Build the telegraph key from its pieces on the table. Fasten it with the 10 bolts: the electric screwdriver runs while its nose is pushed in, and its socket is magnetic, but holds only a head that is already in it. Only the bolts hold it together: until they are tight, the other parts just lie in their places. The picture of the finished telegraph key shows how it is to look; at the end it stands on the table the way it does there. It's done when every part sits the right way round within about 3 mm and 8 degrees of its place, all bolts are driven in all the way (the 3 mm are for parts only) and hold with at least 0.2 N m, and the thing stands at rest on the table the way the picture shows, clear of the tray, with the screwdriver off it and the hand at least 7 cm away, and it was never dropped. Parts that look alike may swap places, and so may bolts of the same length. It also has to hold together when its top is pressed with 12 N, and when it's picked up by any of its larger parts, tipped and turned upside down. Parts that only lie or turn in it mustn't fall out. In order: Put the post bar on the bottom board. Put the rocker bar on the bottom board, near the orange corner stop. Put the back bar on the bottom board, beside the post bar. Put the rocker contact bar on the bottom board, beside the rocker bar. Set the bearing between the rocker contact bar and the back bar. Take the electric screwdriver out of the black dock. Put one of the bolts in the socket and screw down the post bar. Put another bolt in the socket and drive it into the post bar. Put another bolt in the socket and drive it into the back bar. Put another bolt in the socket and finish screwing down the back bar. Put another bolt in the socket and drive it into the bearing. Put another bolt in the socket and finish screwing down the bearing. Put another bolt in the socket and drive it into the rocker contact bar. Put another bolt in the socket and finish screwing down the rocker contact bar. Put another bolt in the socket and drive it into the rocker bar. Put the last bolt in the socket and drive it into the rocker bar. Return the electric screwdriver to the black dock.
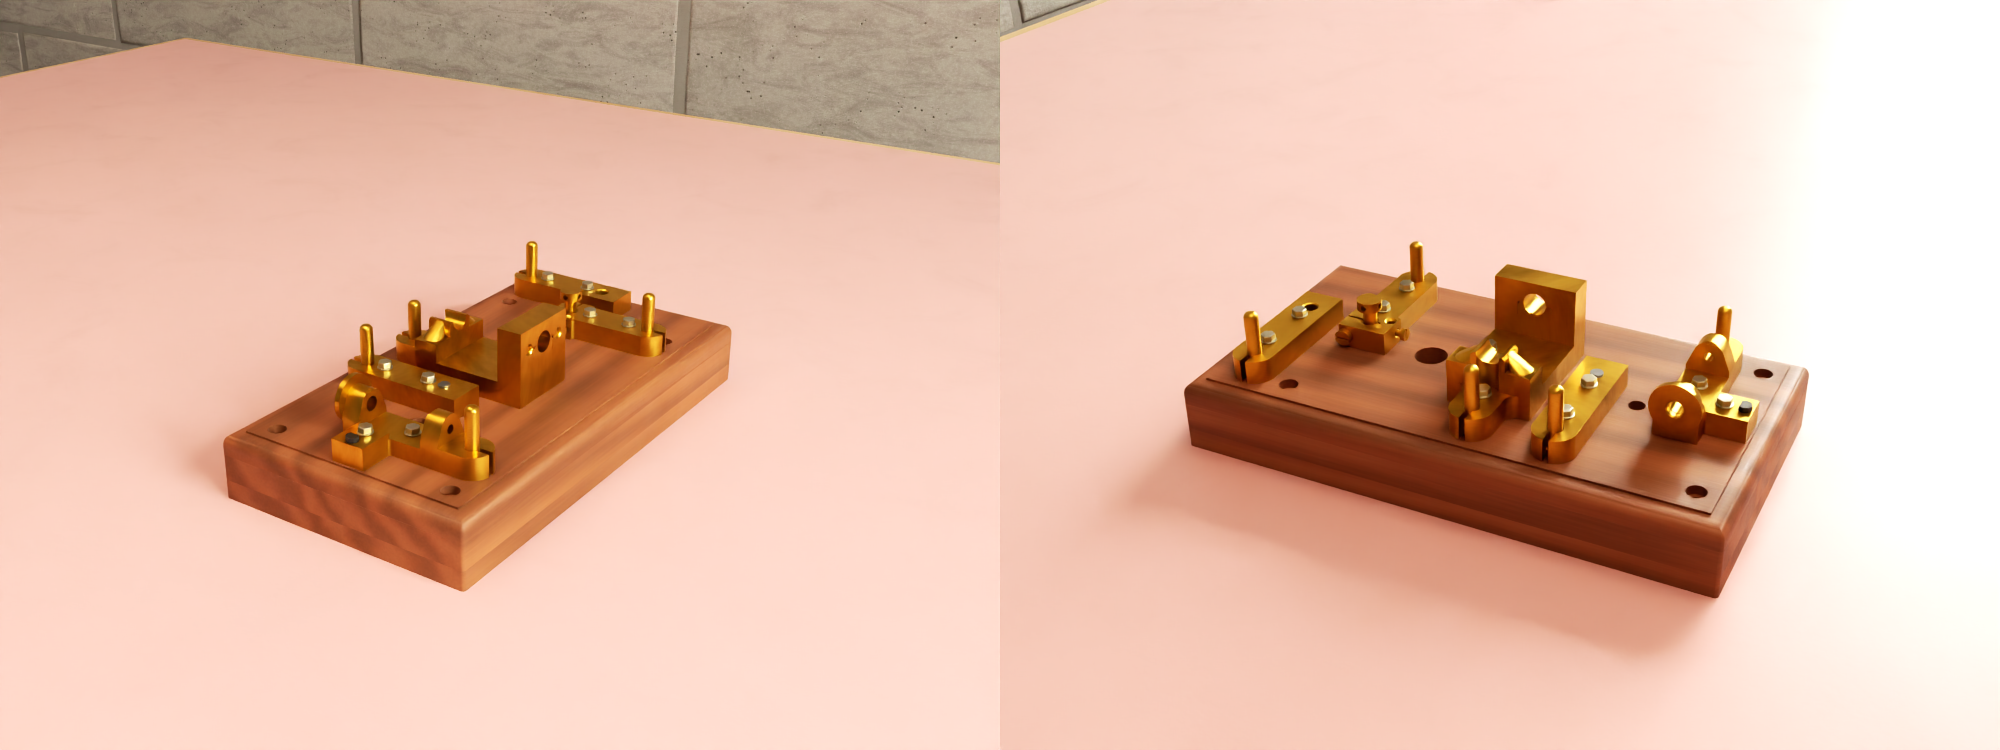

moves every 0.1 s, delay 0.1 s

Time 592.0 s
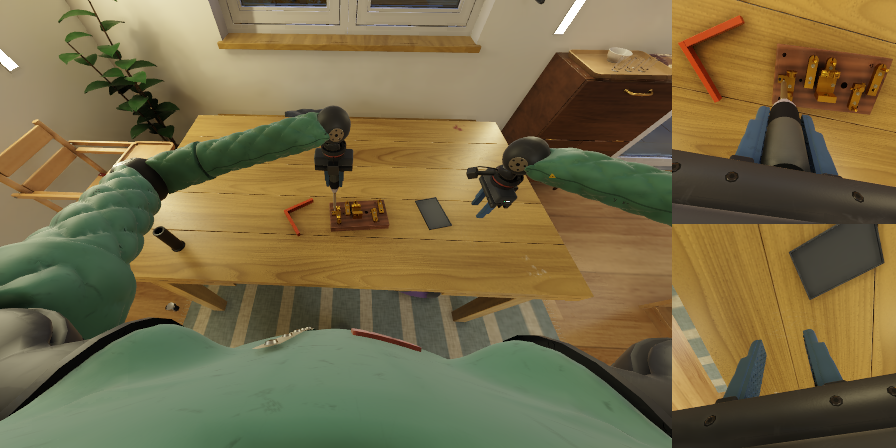C558 R613645359500600500505500600041e689564260 L498639382501600501600499495031e377601350

hold
hold
hold
hold
hold
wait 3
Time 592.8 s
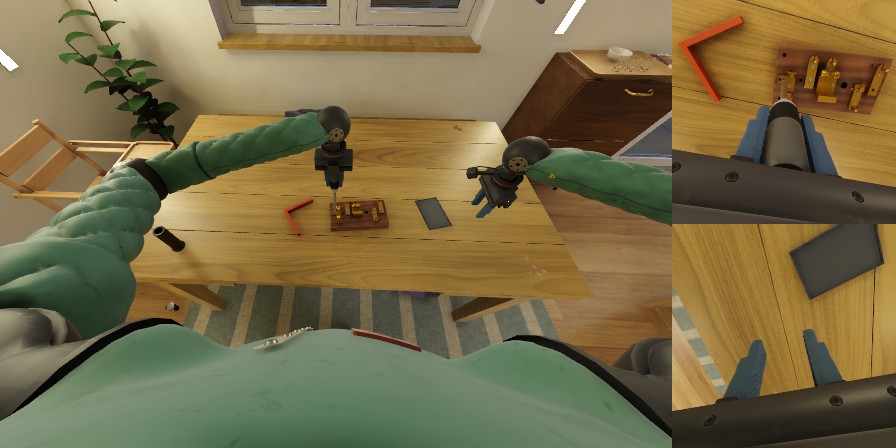C558 R613645359500600500505500600041e689564260 L498639382501600501600499495031e377601350

hold
hold
hold
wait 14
L499499499
L499501499
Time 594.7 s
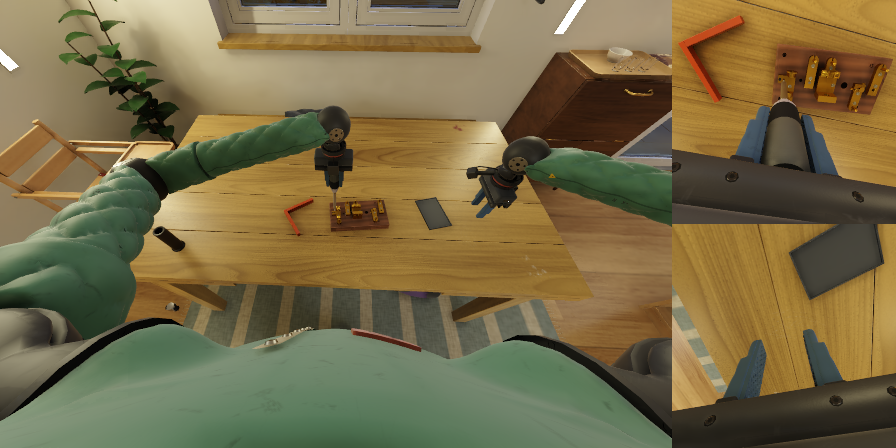C558 R613645359500600500505500600041e689564260 L498639382501600501600499495031e377601350

L499502499
L499502499
L499503499
L499504500
L499504500
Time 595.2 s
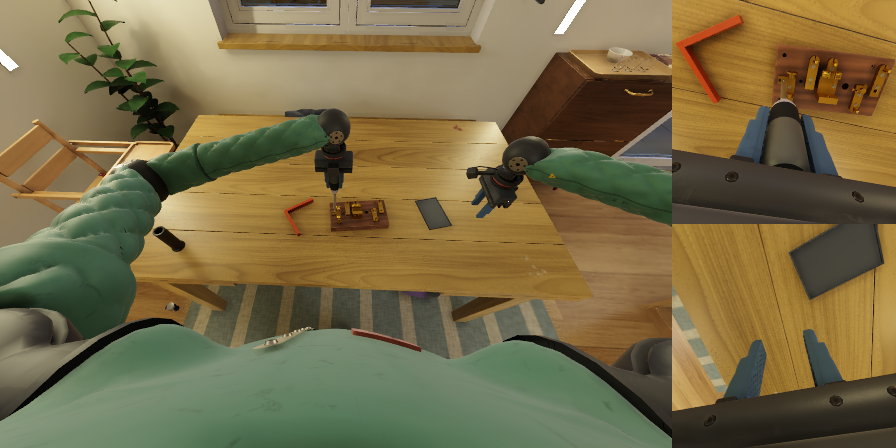C558 R613645359500600500505500600041e689564261 L498642382501600501600499495031e377602349

L499505499
L499505498
L499507498
L499503499
hold
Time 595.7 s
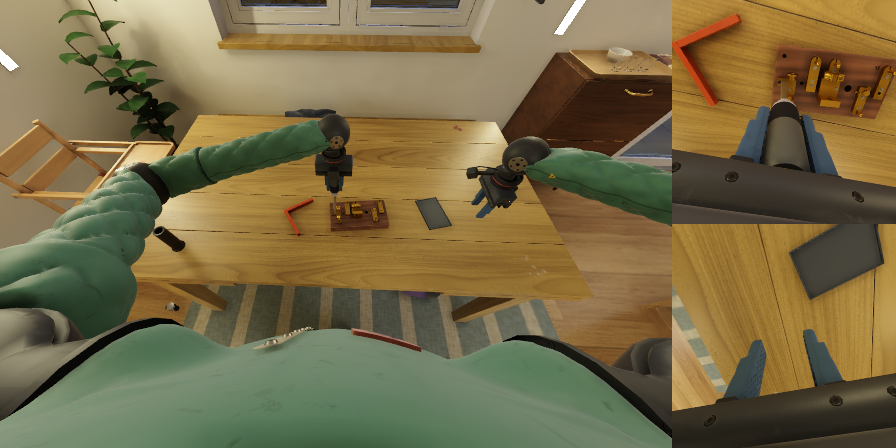C558 R613645359500600500505500600041e689564261 L498645382501600500600499495031e377604348

hold
hold
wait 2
L498499499
L497499499
L497499499
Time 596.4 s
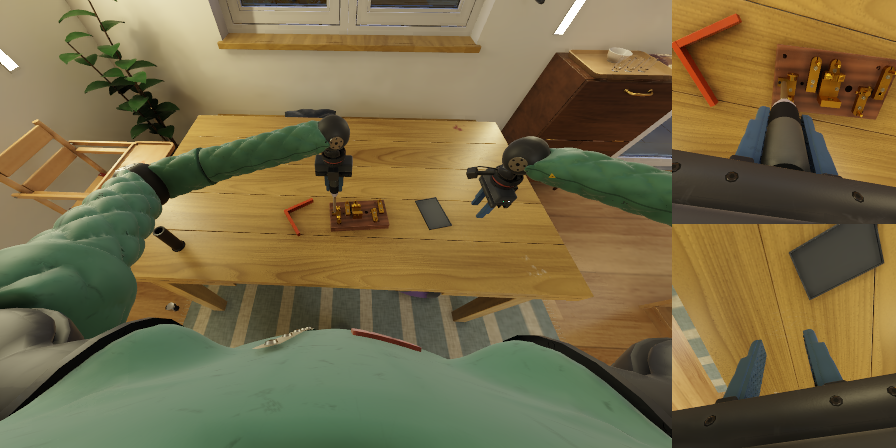C558 R613645359500600500505500600041e689564261 L498645382501600500600499495031e376604348

hold
hold
L499499498
hold
L500499498
L501499499
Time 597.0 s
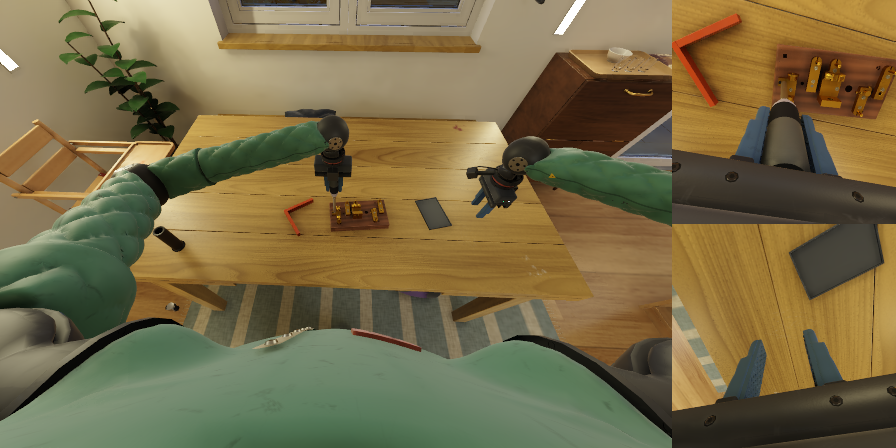C558 R613645359500600500505500600041e689564261 L498645382501600501600499495031e376604348

L501499500
L500499501
L498499501
L498499501
L498499499
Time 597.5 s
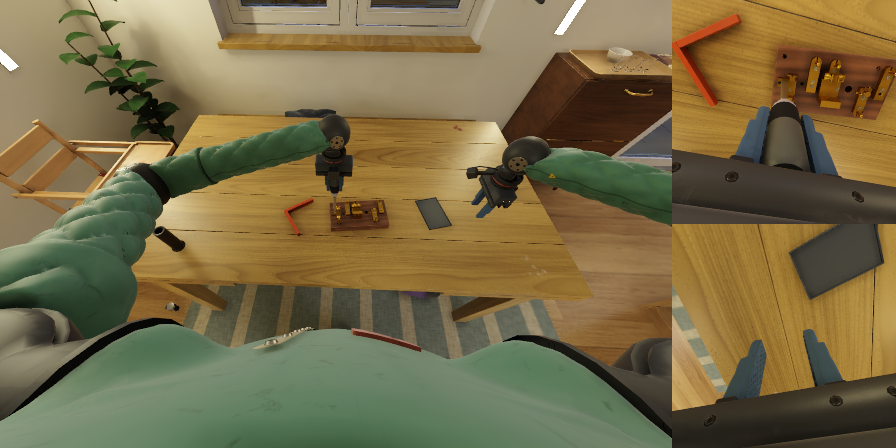C558 R613645359500600500505500600041e689564261 L498645382501600500600499495031e377604349

hold
hold
hold
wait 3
L500500499
L500501499
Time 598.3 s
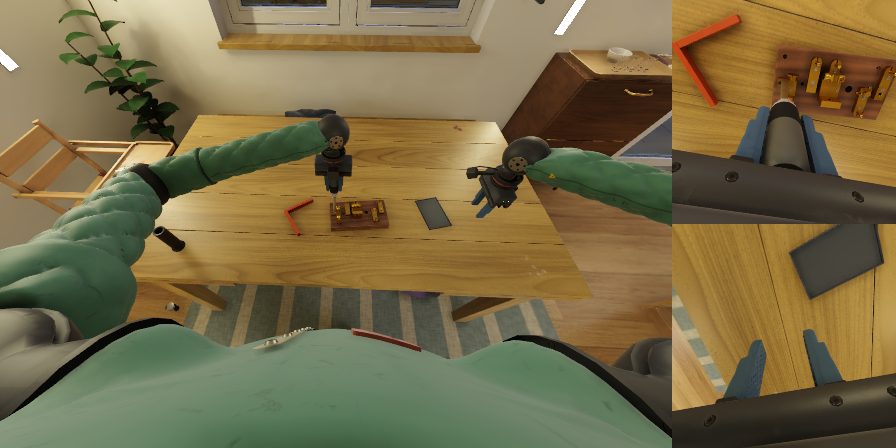C558 R613645359500600500505500600041e689564261 L498645382501600500600499495031e377604349

L499502499
L499502499
hold
L499502499
hold
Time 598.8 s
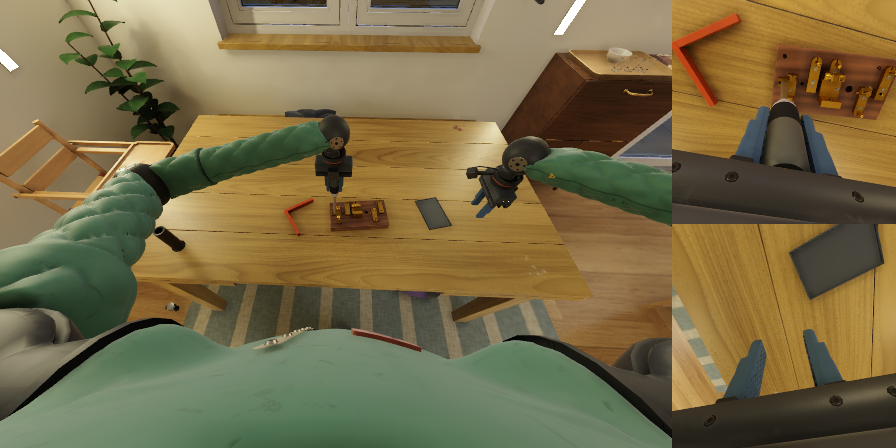C558 R613645359500600500505500600041e689564261 L498645382501600500600499495031e377604349

L499502498
hold
L499502499
L499503499
hold
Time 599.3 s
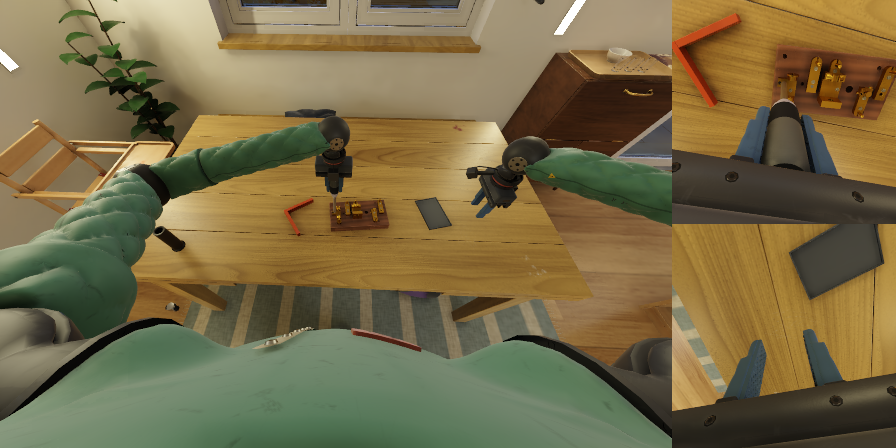C558 R613645359500600500505500600041e689564261 L498646382501600500600499495031e377604348

hold
hold
hold
L499502499
hold
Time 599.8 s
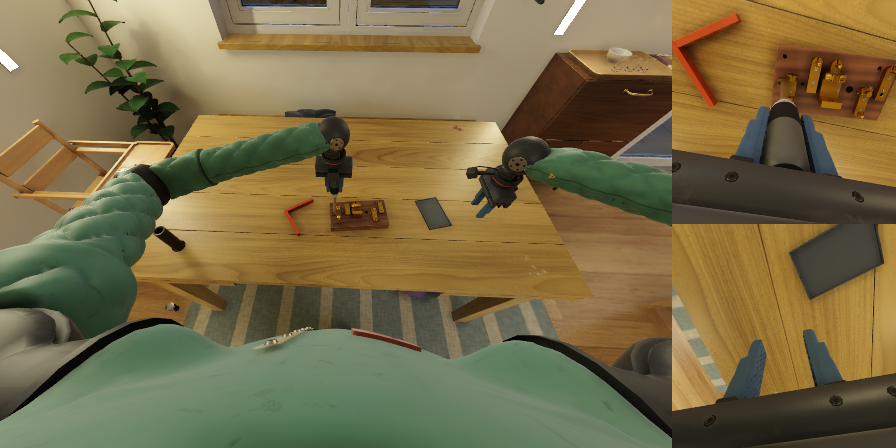C558 R613645359500600500505500600041e689564261 L498646382501600500600499495031e377604348

hold
hold
Le511532488
L499502499
hold
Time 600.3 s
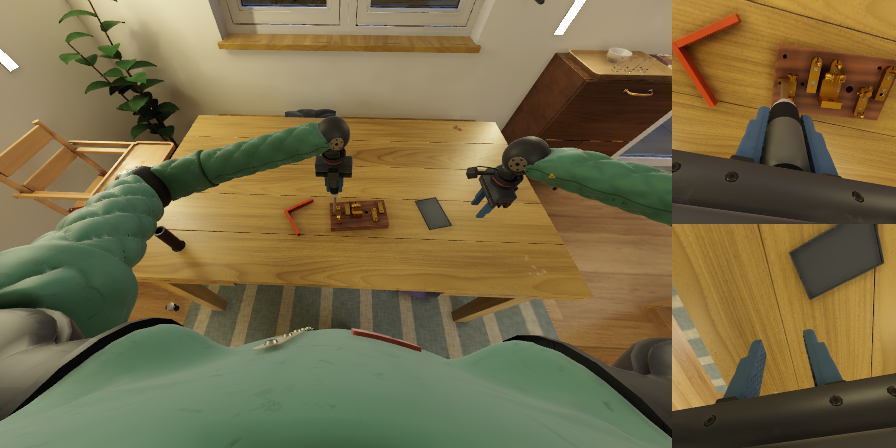C558 R613645359500600500505500600041e689564261 L498646382501600500600499495030e379612345

hold
hold
L499502499
hold
hold
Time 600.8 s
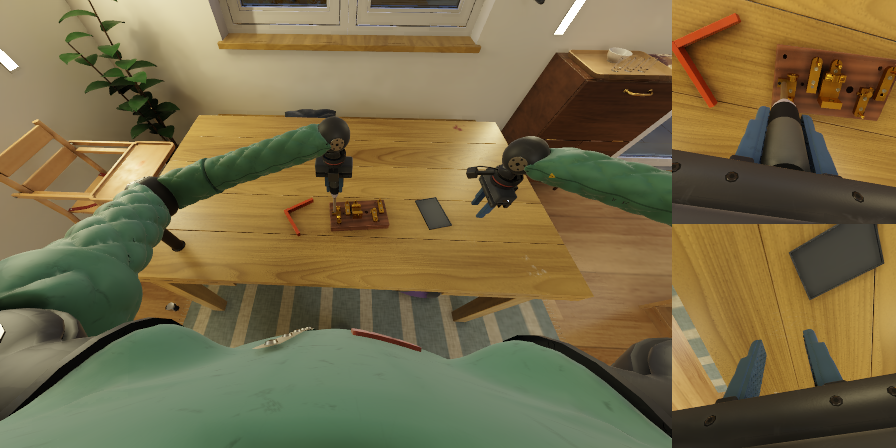C558 R613645359500600500505500600041e689564261 L498646382501600500600499495031e379612345

hold
L498502499
hold
L499502499
L499502499
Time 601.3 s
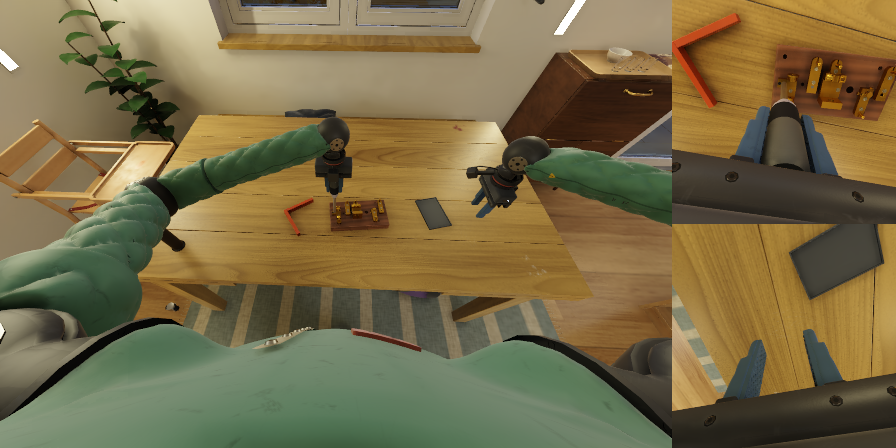C558 R613645359500600500505500600041e689564261 L498646382501600501600499495031e379612345

hold
L499503499
hold
hold
hold
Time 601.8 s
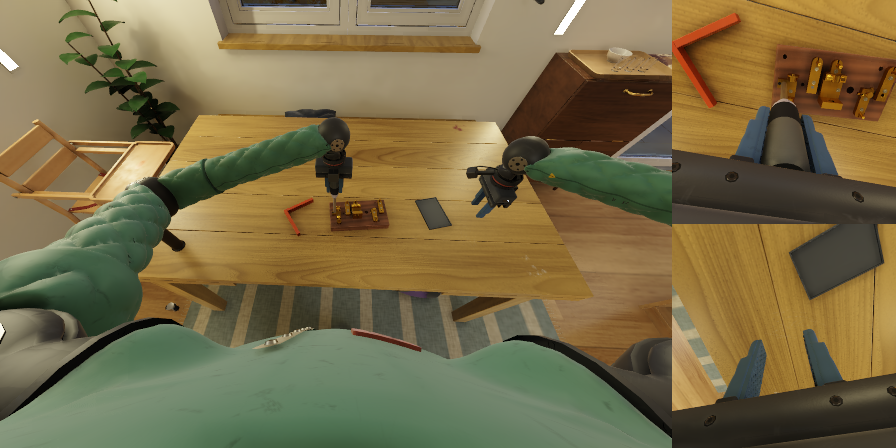C558 R613645359500600500505500600041e689564261 L498647382501600501600499495031e379612345

hold
hold
hold
hold
hold
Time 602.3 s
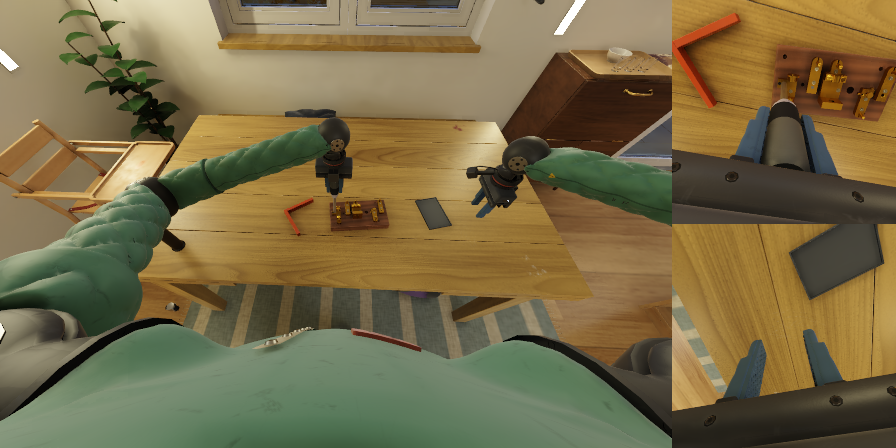C558 R613645359500600500505500600041e689564261 L498647382501600501600499495031e379612345

L498502499
hold
L499503499
L499502499
hold
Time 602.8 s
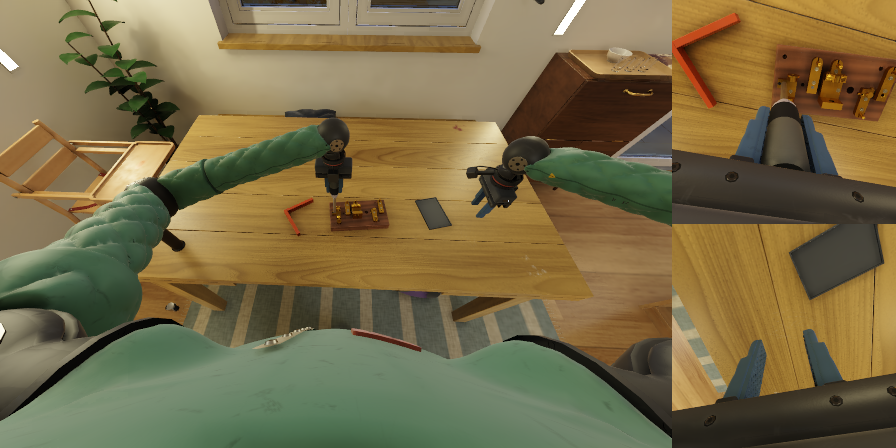C558 R613645359500600500505500600041e689564261 L498647382501600501600499495031e379612345

L499502499
L499503499
hold
hold
hold
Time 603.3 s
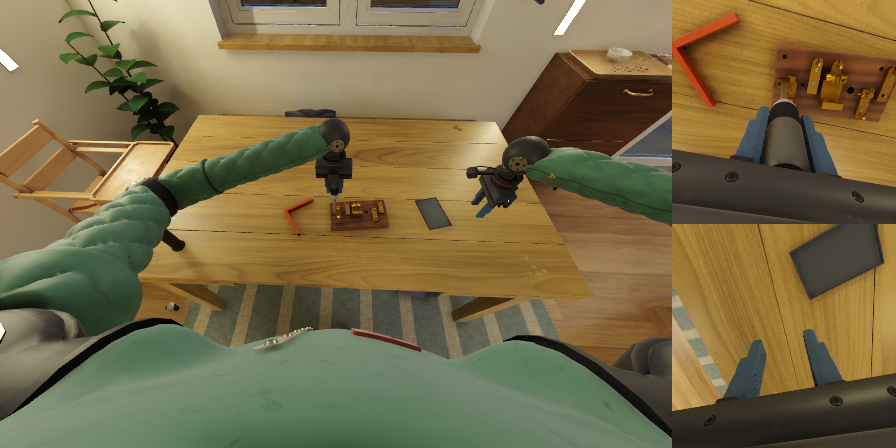C558 R613645359500600500505500600041e689564261 L498647382501600501600499495031e379612345

hold
hold
hold
hold
hold
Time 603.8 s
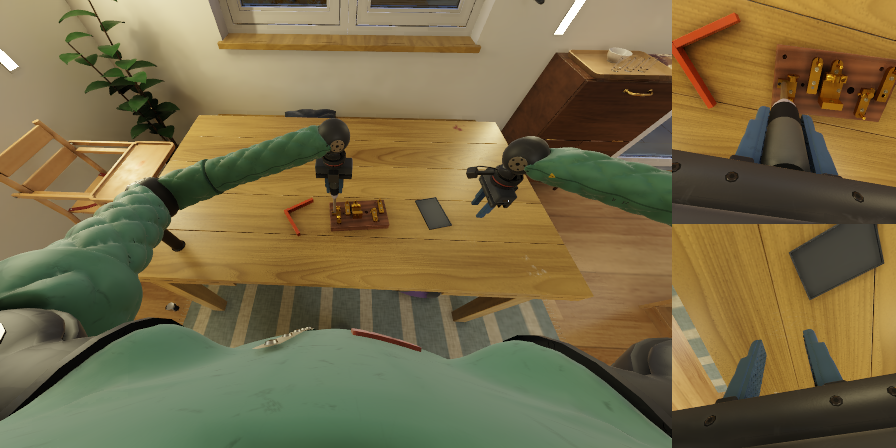C558 R613645359500600500505500600041e689564261 L498647382501600501600499495031e379612345

Le526557473
hold
hold
L498502499
hold
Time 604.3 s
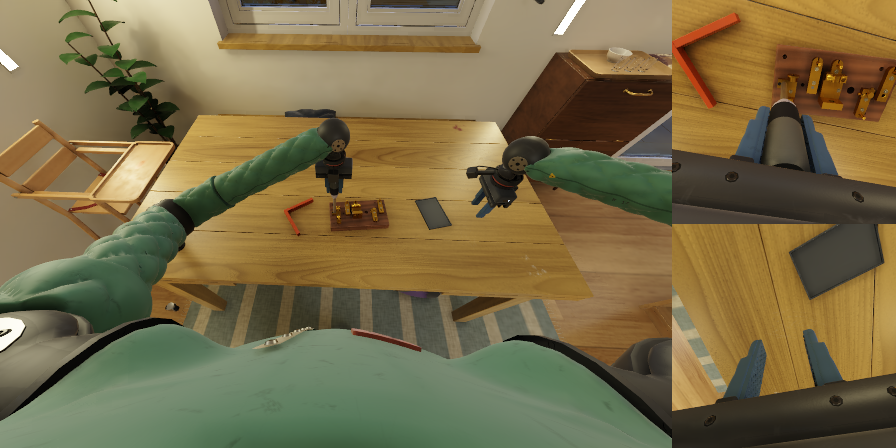C558 R613645359500600500505500600041e689564261 L498647382501600501600499495031e384627338

L499503499
hold
hold
hold
L499503499
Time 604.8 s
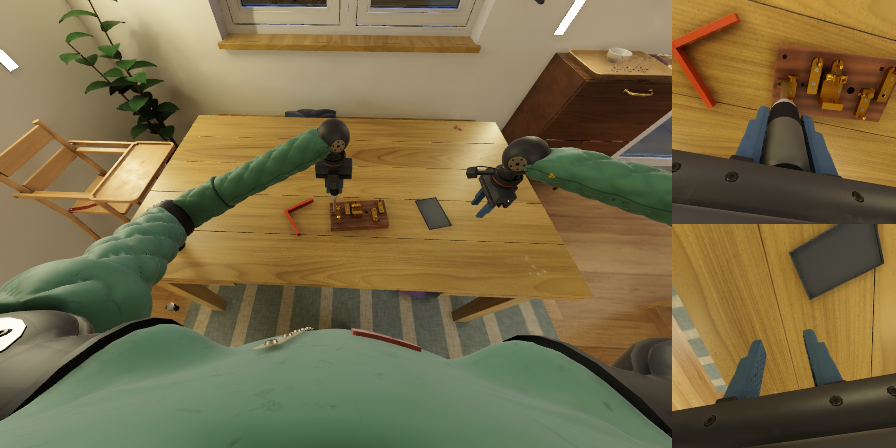C558 R613645359500600500505500600041e689564261 L498648382501600501600499495031e384627338

hold
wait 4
Le508513494
hold
hold
hold
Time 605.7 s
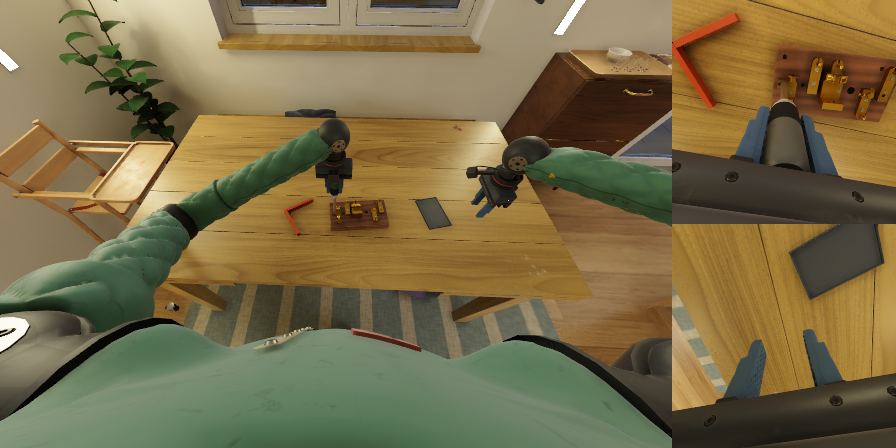C558 R613645359500600500505500600041e689564261 L498647382501600501600499495031e386629337

L499502499
hold
hold
hold
hold
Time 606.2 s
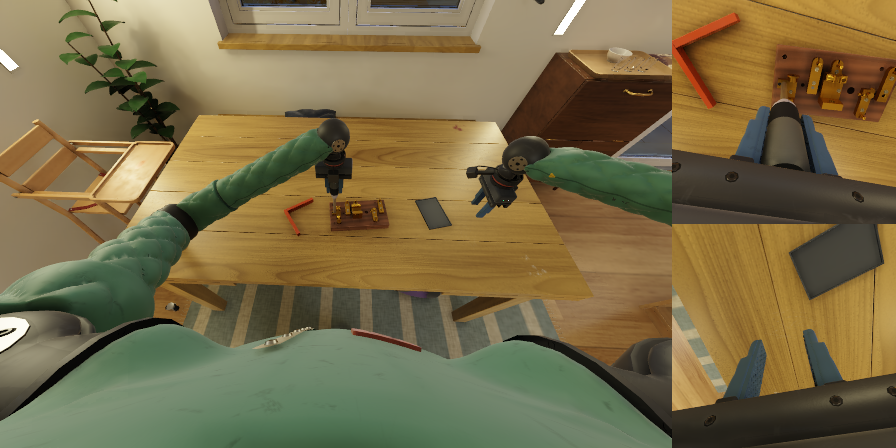C558 R613645359500600500505500600041e689564261 L498647382501600501600499495031e386629337

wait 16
L499501499
L499497499e499492505
L499492499e496483511
L499488500e494477515
L497478499e490468519
L491466498e485457522
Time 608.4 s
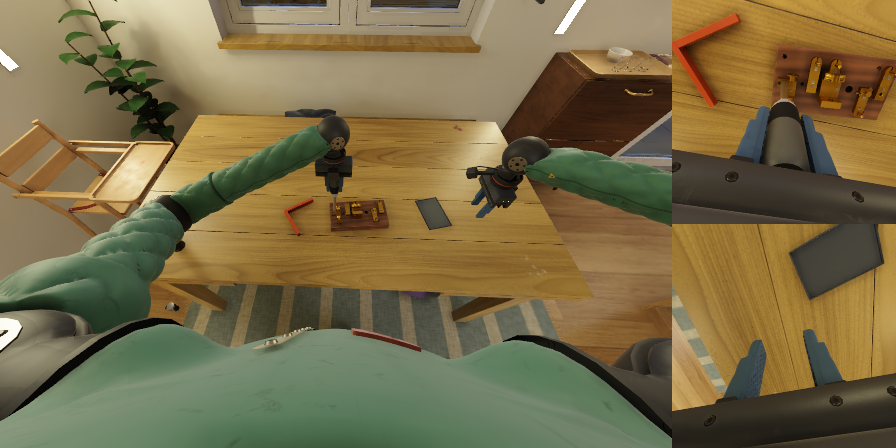C558 R613645359500600500505500600041e689564260 L498643382501600501600499495031e382620341

L478467495e471450516
L463477491e455444506
L452486489e449452492
L448489488
L449491487
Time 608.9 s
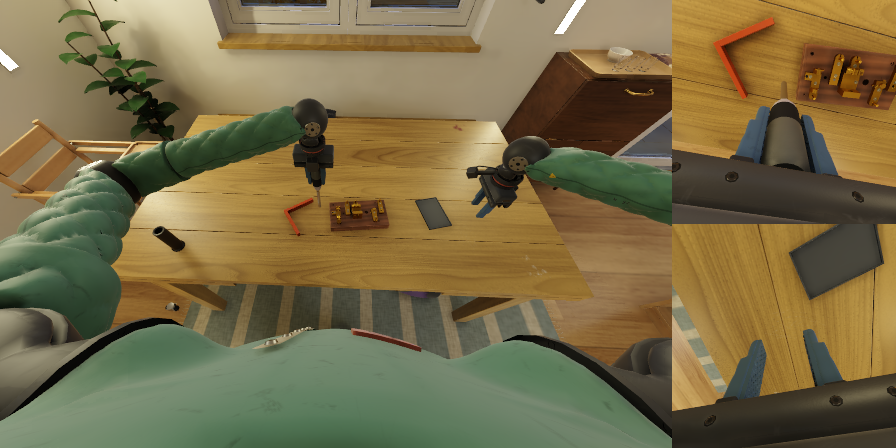C558 R613645359500600500505500600041e690564261 L476632377501600501600499495031e359596341

L449493487e459486471
L450493489
L449493489
L449494488
L451494488
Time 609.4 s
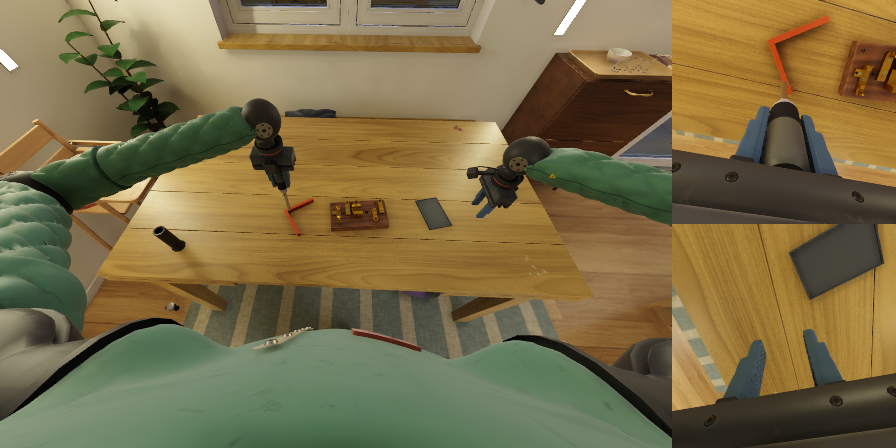C558 R613645359500600500505500600041e690564261 L450629372501600501600499495031e336587322

L450494488
L450493488
L449493489e469476460
L449492489
L448491489
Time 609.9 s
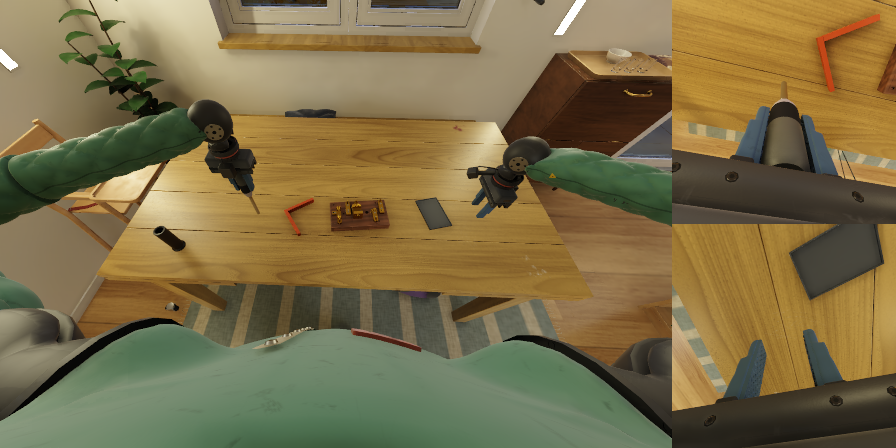C558 R613645359500600500505500600041e690564261 L426626367501600501600499495031e318575300

L447492489
L448492490
L452492491
L453493490
L451492488
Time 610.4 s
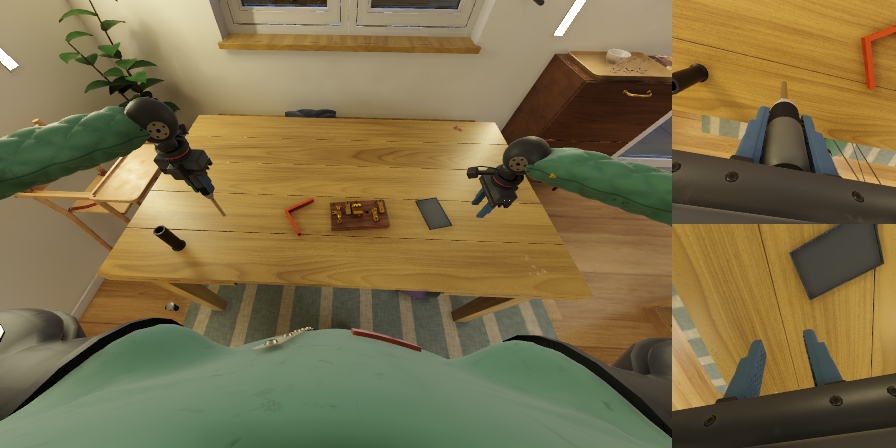C558 R614645359500600500505500600041e690564261 L399623363501600501600499495031e307560275

L450491487
L451490488
L449490488
L450491489
L450491489
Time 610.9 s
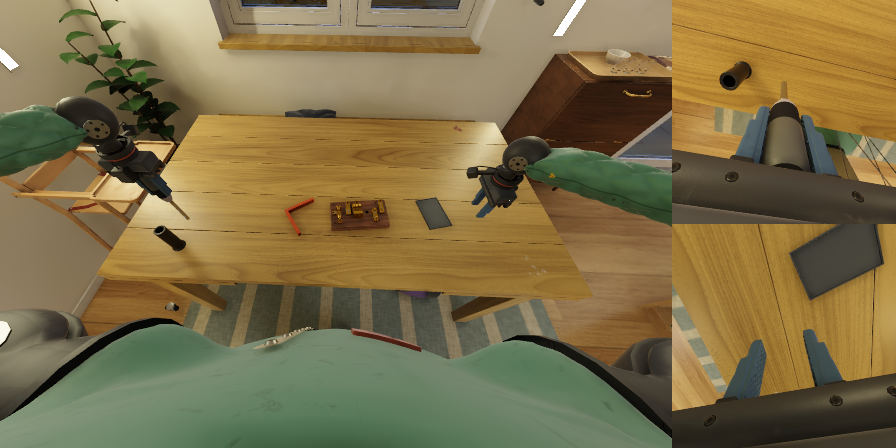C558 R614645360500600500505500600041e691564262 L371619357501600501600499495031e303544252

L452492489
L456496490
L466504492
L478511495
L490514497
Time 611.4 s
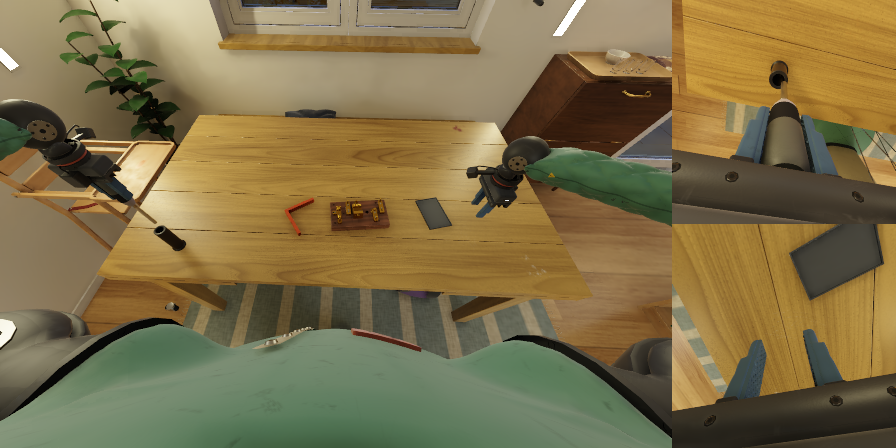C558 R614645360500600500505500600041e691564262 L350622354501600501600499495031e303534240

L498510498
hold
hold
hold
hold
